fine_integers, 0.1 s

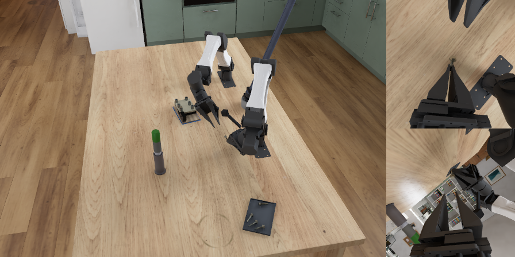R 244 283 123, -20 91 -37, -88 0 47, 22. L 202 350 79, 28 -45 -85, -86 -51 -2, 4. Camera 510 1535 1064, -11 -79 -60, -99 16 -4
24385,28251,12295,-13432,18479,14226,2232,20247,35039,7898,24237,-13987,7085,444

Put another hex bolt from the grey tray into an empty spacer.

23374,29410,11671,-13539,18248,14494,2243,20482,34660,7824,24237,-13987,7085,9
